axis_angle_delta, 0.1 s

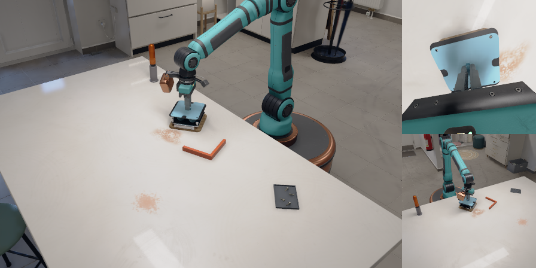R 616 216 841, -1 0 -100, 49 87 -1, 7. Base. Camera 948 1628 1691, -22 -79 -57, -96 27 0

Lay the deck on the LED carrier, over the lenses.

position: 0.0 0.1 -0.4; rotation: 0.95 0.27 0.14 0.2; gripper: 0.0
base: 0.0 0.0 0.0
